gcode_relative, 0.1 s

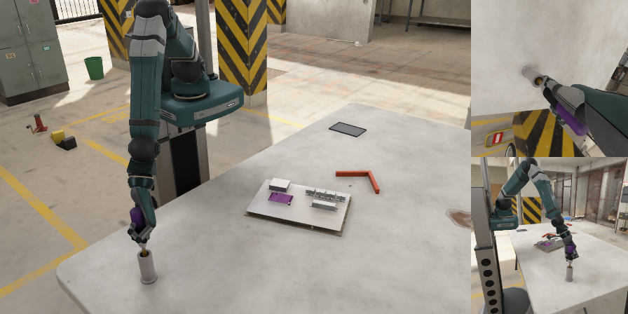R 404 -491 168, -4 -86 -51, 68 35 -64, 0, tips 72 92 78, 22 53 86, 5 44 73. Base. Camera 1188 -785 815, -66 58 -48, 67 74 -4

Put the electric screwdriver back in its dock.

G91 G1 X0.2 Y0.2 Z-5.5
